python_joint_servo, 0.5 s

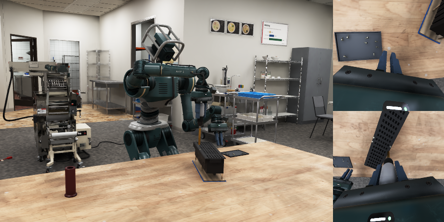R joints 109 33 -108 78 107 -87 41, 543 -202 277, -1 -1 -100, 0 -100 1, 35. L joints 9 -3 -13 112 7 -98 166, 454 104 66, 37 -23 -90, -50 -87 1, 11. Torso joints 400. Base. Camera 1454 -1353 502, -70 70 -14, 71 71 2
right.servo_j([1.903, 0.585, -1.882, 1.355, 1.869, -1.521, 0.717])
right.gripper.move(0.035)
left.servo_j([0.162, -0.047, -0.228, 1.958, 0.126, -1.702, 2.896])
left.gripper.move(0.011)
torso.move(0.400)
base.move(0.000, 0.000, 0.000)

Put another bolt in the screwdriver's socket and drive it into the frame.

right.servo_j([1.886, 0.589, -1.890, 1.359, 1.852, -1.498, 0.717])
right.gripper.move(0.000)
left.servo_j([0.401, -0.142, -0.110, 1.586, -0.089, -1.994, 2.942])
